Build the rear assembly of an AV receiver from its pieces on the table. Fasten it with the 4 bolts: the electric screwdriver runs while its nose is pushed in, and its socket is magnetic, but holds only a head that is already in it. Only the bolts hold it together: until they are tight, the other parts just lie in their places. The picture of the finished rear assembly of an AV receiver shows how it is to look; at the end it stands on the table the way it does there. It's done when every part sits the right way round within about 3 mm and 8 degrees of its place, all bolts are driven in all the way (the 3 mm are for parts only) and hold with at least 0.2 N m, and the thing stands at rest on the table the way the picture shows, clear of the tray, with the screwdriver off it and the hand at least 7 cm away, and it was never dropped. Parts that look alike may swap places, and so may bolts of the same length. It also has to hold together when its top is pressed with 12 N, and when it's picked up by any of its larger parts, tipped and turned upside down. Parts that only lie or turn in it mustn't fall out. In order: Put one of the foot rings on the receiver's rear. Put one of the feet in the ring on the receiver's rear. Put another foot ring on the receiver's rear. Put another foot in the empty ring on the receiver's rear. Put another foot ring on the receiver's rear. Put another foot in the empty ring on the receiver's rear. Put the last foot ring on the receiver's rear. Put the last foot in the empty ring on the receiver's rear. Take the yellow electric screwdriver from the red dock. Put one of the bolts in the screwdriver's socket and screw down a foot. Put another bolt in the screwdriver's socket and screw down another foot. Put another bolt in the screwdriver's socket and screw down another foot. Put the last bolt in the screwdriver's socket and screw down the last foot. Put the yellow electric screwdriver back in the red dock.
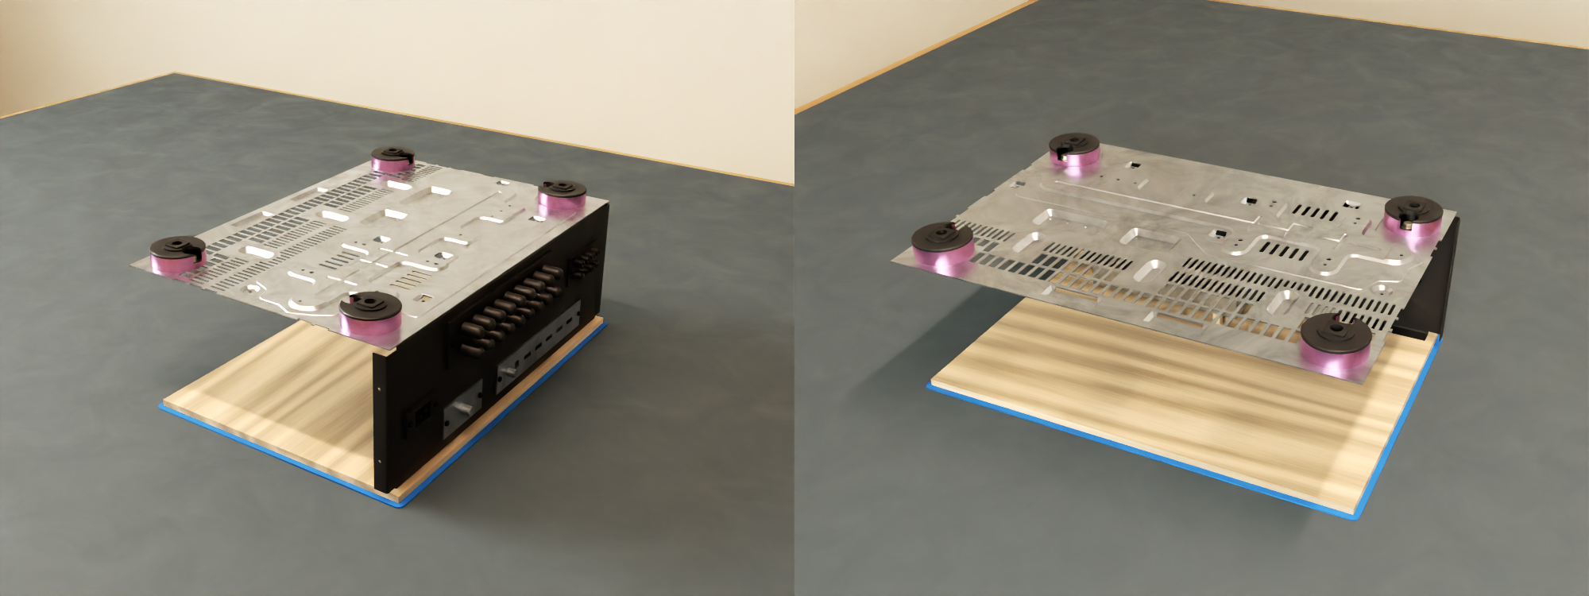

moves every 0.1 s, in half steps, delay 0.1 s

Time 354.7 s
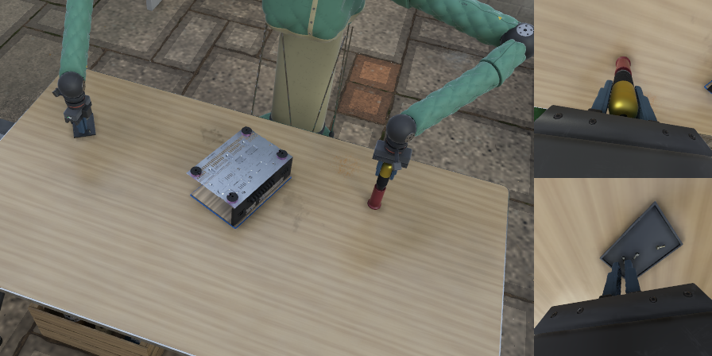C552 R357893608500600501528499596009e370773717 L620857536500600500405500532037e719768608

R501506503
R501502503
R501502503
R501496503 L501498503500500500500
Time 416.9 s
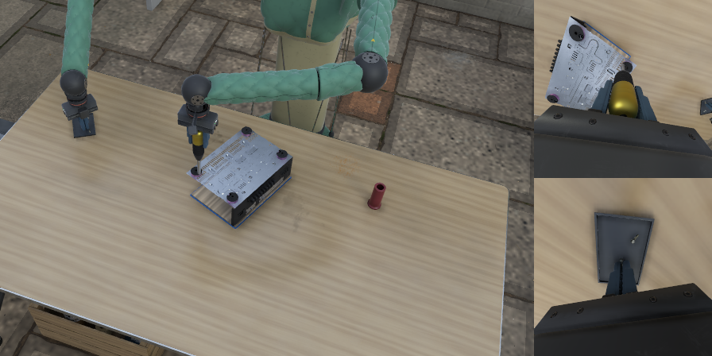C552 R358894613501600501583499556002e369776724 L468831540500600500405500532037e594771565

R528460499493466489500e501496496 L486442550
R537474497492454485500 L474460573
R544484495491446482500 L465468585
R546490494490444480500 L462480589
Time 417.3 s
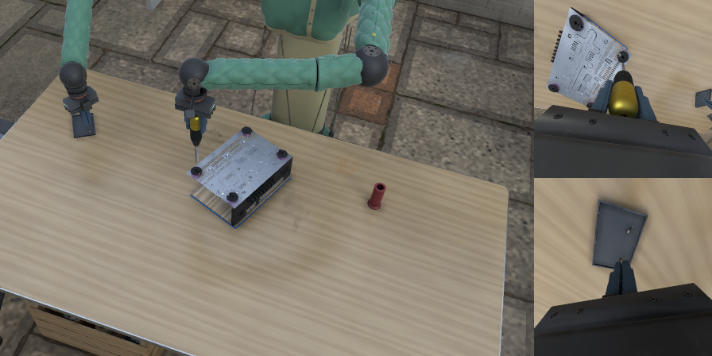C552 R363886612508600498569496572002e369774728 L465821549500600499405500532037e592764566

R545486492490446480500 L460478584
R547484492490444480500 L459478586
R546486494489446482500 L463478587
R546486494485446482500e503510472 L462476589
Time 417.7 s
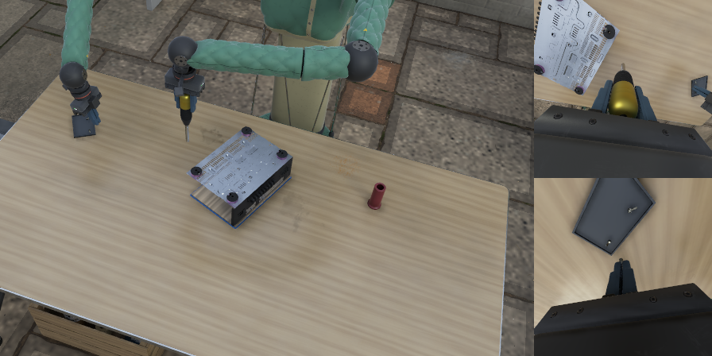C552 R372884610523597497533495594002e369777728 L456818567500600500405500532037e584762568

R547484492480446483500 L462476591
R545484492476450484500 L464478583
R545488492475450481500 L465482581
R542486493475452481500 L477494556
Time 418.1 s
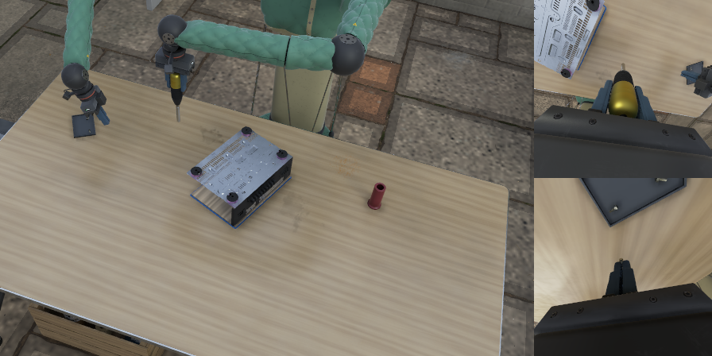C552 R382882608537593496494507600002e369778727 L447814586500600500405500532037e574760571

R546486494475450481500 L491510528
R546484494474450483500 L499514508
R545484492474450483500
R544484494470454484500
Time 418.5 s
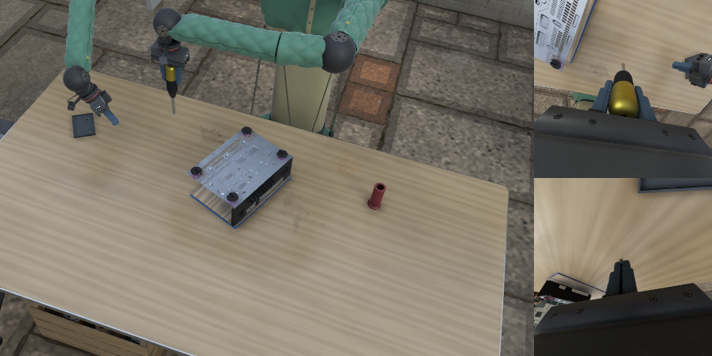C552 R391879606551586495461529587002e369781727 L444816594500600500405500532037e569761573

R542484493465458484500
R542482495461458483500e501520484
R542482493461460483500 L503494503
R543482491461460483500
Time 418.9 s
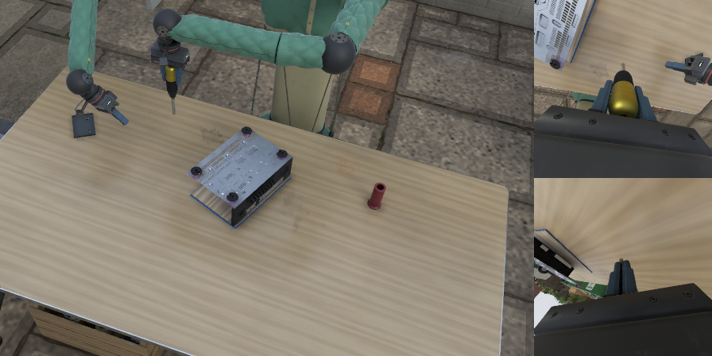C552 R400877605563577493440554560002e369784726 L444816594500600500405500532037e569761573

R545482492459458482500 L503490499500500500500
R546486494459460482500 L504496501
R544484495459462482500
R542482493457464484500
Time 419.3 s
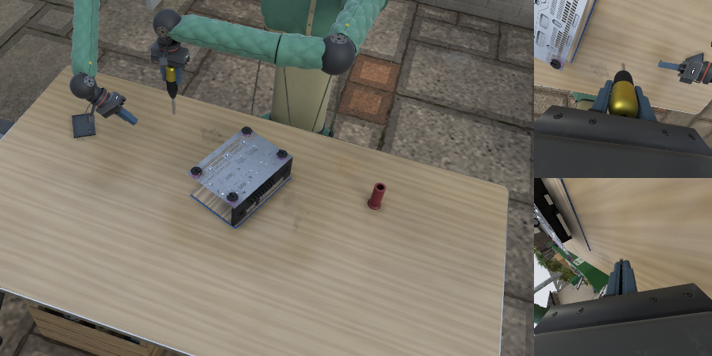C552 R409874602574566493436574521002e370789725 L444816594500600500405500532037e569762573

R542482493453468484500
R544482495451472484500
R541482497451472482500e506528481
R542482495451472482500
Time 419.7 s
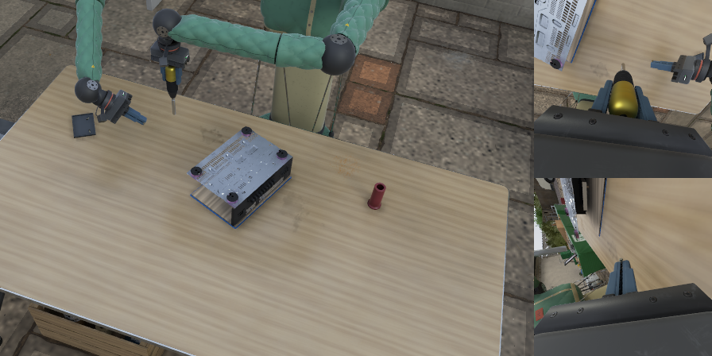C552 R418870601584554491445581479002e370794724 L444816594500600500405500532037e569762573

R544482494451472484500
R544484494448474485500
R540484492450478486500
R541482490446480484500
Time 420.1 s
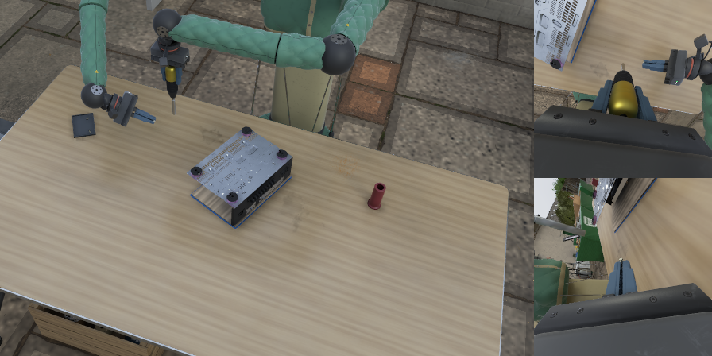C552 R426867599591540492463571440002e372799723 L444816594500600500405500532037e569762573

R541482490446484484500
R542484493446486484500
R542484495444488484500e513540481
R544482495445488482500
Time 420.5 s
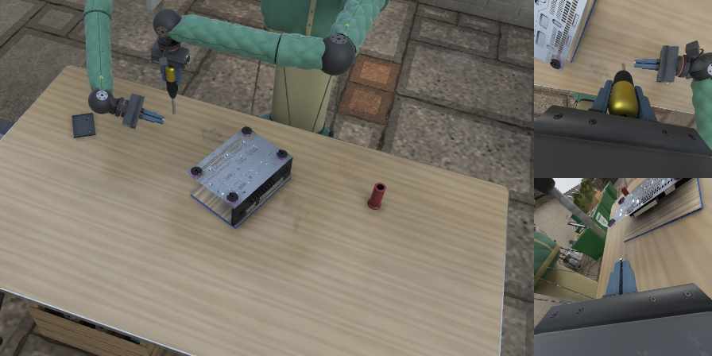C552 R435864596596526490479544412002e373806721 L444816594500600500405500532037e569762573

R544482495446486484500
R537486497456488487500
R526488498466492489500
R515492501479496493500
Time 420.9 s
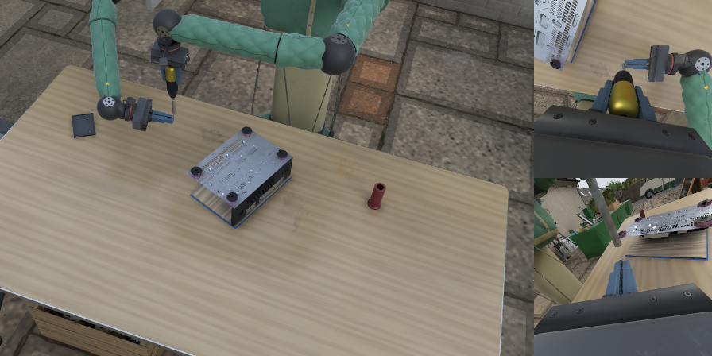C552 R443861595599512492491509401002e375813719 L444816594500600500405500532037e569762573

hold
hold
hold
hold
hold
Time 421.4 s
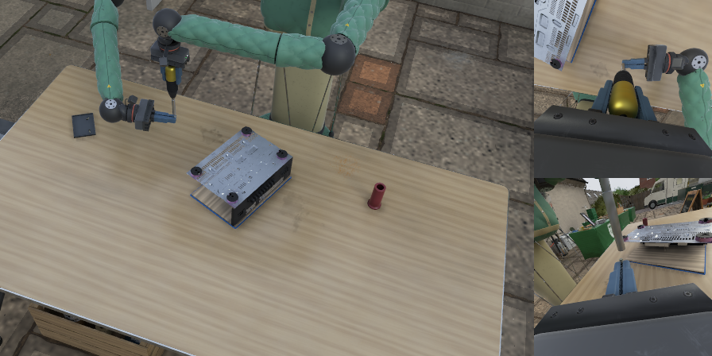C552 R445860595599508493493500400002e376815719 L444816594500600500405500532037e569762573

R504496501
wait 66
L504502506
L505510510
L506512508
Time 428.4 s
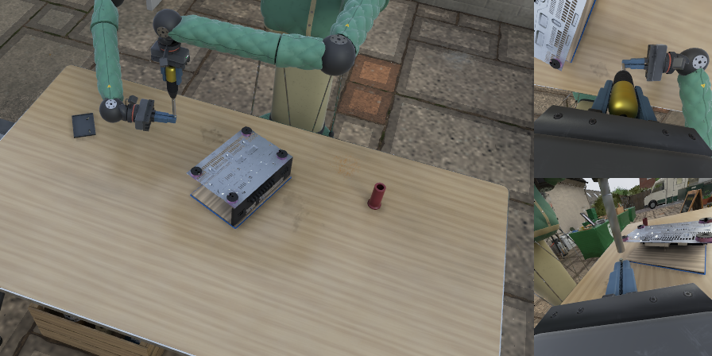C552 R445860595599508493493500400002e376815719 L444817594500600500405500532037e569762573

L505510504
L503508503
L503508503
L502508501
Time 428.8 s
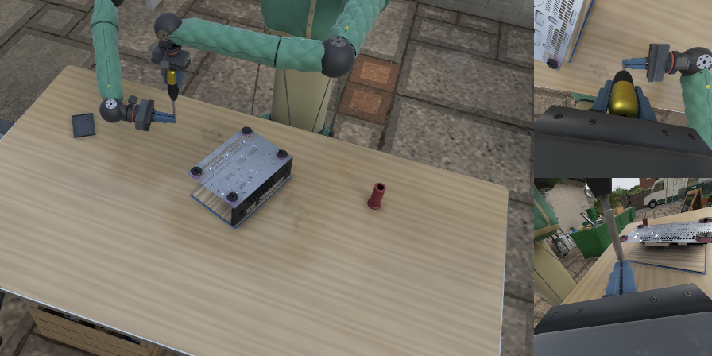C552 R445861595599508493493500400002e376815719 L444820595500600500405500532037e569764573

R502494501500500500508 L502510501
L504510501
R504492501 L504510501
L504508501
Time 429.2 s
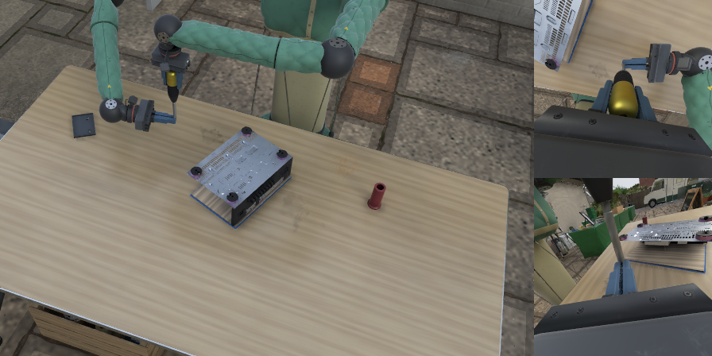C552 R445861595599509493493500400003e376815719 L444822595500600500405500532037e569765573

hold
hold
hold
L501496503
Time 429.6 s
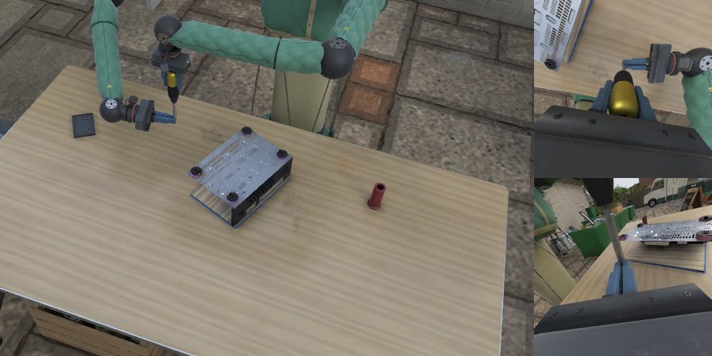C552 R445861595599509493493500400003e376815719 L444823595500600500405500532037e569765573

L502488501
L504492501
L504496501
hold
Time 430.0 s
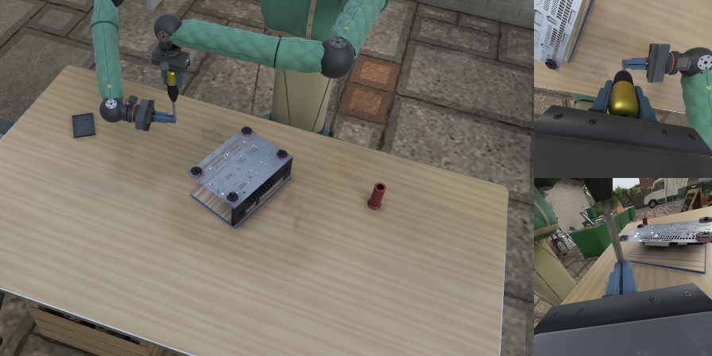C552 R445861595599508493493500400002e376815719 L444821595500600500405500532037e569765573

hold
L503498503
hold
hold
hold
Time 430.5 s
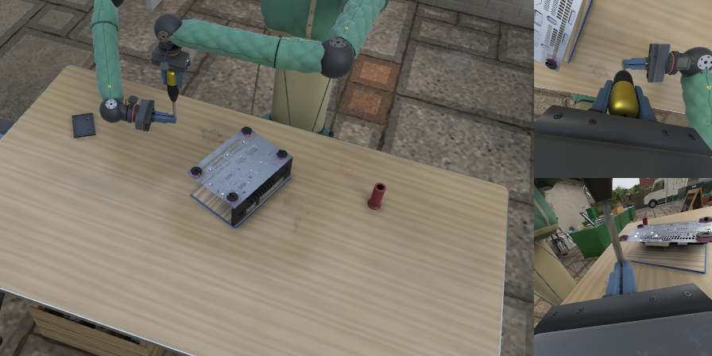C552 R445861595599508493493500400002e376815719 L444821595500600500405500532037e569765573

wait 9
R502496501498500499515
R502496501498500499506
hold
hold
hold
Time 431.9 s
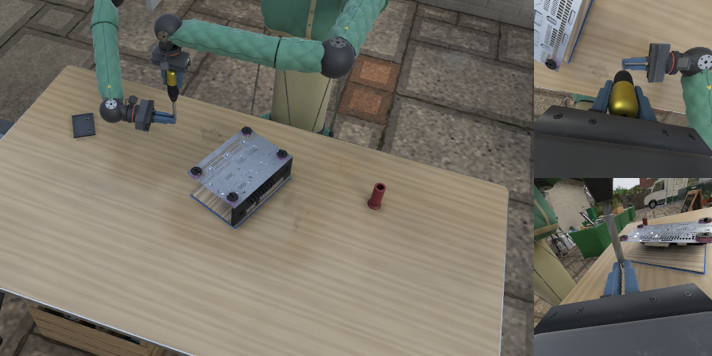C552 R445861595599508493493499400007e376815719 L444821595500600500405500532037e569765573

R503496503500500500497
hold
hold
hold
R502494501500500500505
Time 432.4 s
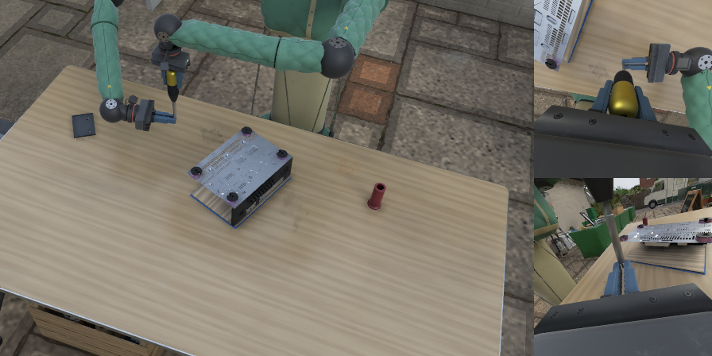C552 R445861595599508493493499400006e376815719 L444821595500600500405500532037e569765573

hold
hold
R504496501500500500497
hold
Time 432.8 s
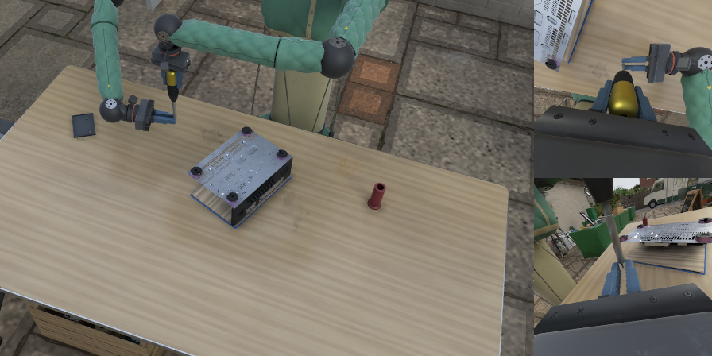C552 R445861595599508493493500400011e376815719 L444821595500600500405500532037e569765573

hold
hold
L504492501
L503484503
R501496503 L503478503
